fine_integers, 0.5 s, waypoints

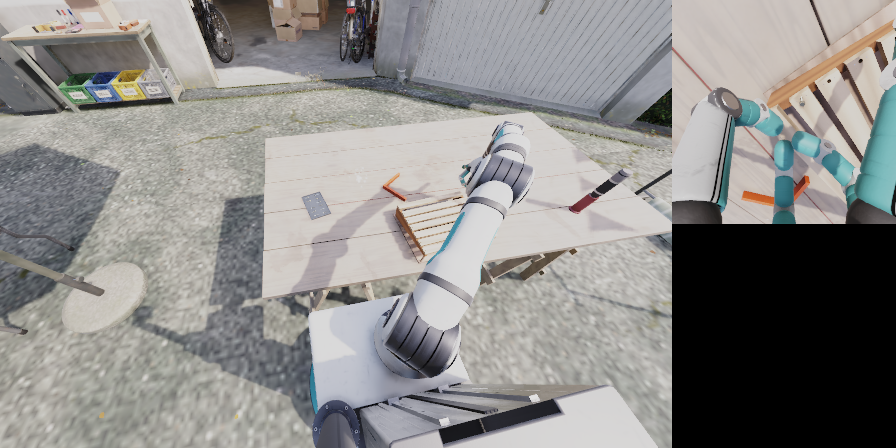R 572 -516 884, -1 0 -100, -8 100 0, 14, tips 0 -15 133, 113 -37 129, 9 12 133, -8 12 133, -113 -36 129. Base. Head -11 55. Camera 14 170 1573, 57 -11 -82, -18 -98 0
57217,-51628,88371,1221,-31300,-44,1381,0,-1497,13272,11252,-3688,12906,907,1222,13272,-846,1180,13297,-11251,-3643,12945,0,0,0,-1851,9540

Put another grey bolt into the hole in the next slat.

61988,-33772,89460,1817,-31253,35,1347,0,-1453,13289,11318,-3714,12952,901,1244,13331,-837,1168,13300,-11284,-3712,12912,-3,5,-1,-1856,9538
